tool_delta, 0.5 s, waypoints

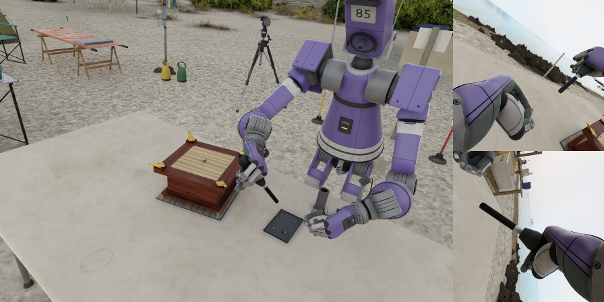R 66 474 637, -60 61 -53, 45 -29 -84, 0, tips 12 50 118, 20 32 117, 7 41 73, -10 38 70. L 273 582 662, -75 42 51, 52 -10 85, 0, tips 18 -39 106, 19 -52 108, 6 -44 68, -10 -41 61. Base. Camera 763, 4 49 87, 100 -7 0

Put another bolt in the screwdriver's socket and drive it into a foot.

R529535492491511501500t517519489i502492495m500500497r500501495 L535483509502508486500t500499499i500502499m500500500r500500500 B500500500
